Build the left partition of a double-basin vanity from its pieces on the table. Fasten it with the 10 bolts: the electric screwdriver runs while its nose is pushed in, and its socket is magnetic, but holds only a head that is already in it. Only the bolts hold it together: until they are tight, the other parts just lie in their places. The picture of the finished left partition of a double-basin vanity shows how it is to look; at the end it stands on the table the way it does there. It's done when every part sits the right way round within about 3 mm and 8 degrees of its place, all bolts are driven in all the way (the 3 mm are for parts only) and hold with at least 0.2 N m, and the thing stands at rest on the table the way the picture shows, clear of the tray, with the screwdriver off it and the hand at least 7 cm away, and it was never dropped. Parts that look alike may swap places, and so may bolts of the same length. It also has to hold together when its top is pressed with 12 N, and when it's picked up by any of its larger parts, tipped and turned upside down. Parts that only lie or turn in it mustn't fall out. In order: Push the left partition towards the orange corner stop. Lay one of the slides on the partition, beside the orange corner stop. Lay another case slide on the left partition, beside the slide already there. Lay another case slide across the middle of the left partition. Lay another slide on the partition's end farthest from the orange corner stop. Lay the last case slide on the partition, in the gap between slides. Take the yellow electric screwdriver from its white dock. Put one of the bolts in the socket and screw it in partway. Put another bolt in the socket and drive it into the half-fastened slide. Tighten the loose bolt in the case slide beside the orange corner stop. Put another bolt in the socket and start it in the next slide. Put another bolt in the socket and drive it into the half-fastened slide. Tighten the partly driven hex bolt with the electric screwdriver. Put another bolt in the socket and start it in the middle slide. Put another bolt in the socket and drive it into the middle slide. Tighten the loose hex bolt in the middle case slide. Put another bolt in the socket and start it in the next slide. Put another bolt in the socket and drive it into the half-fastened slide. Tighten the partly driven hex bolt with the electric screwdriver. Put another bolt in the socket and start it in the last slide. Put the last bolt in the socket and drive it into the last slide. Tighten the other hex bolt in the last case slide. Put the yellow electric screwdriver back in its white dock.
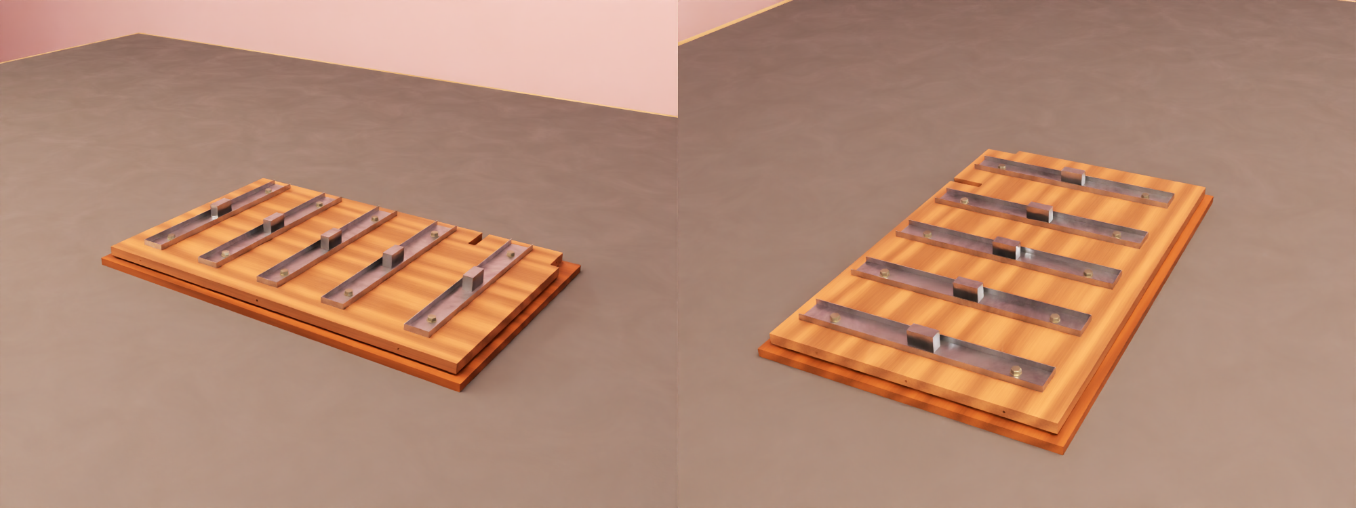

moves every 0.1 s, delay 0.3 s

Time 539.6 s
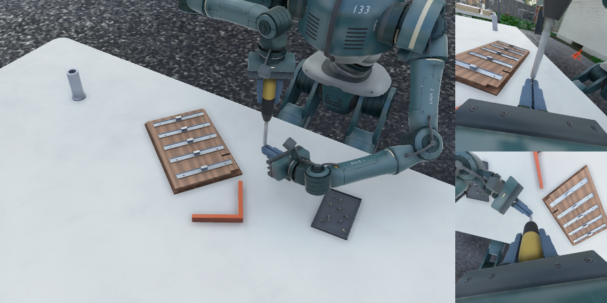C544 R528675481500600501400500504033e479630537 L528717480447526581583500555002e628696463

hold
R501497501
hold
R500498502
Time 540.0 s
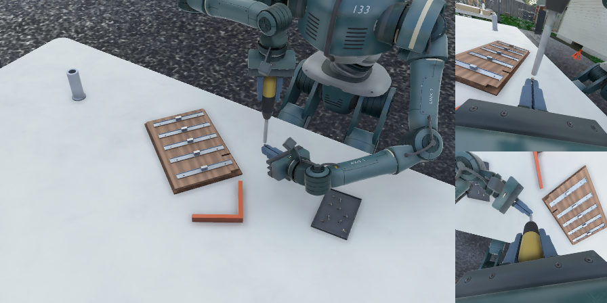C544 R528673481500600501400500504033e480629537 L528717480447526581583500555002e628696463

hold
R501499501
R501500501
R500500502
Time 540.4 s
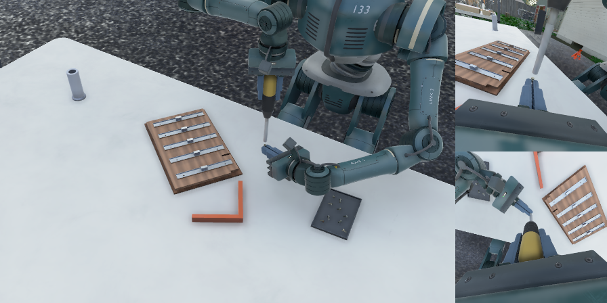C544 R528673482500600501400500504033e479629537 L528717480447526581583500555002e628696463

hold
R500499502
hold
hold
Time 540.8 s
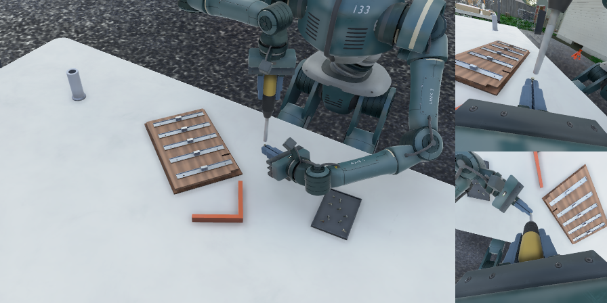C544 R528673483500600501400500504033e479629538 L528717480447526581583500555002e628696463

R500499500
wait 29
R500500498
R500501496
R501502496
R501503497
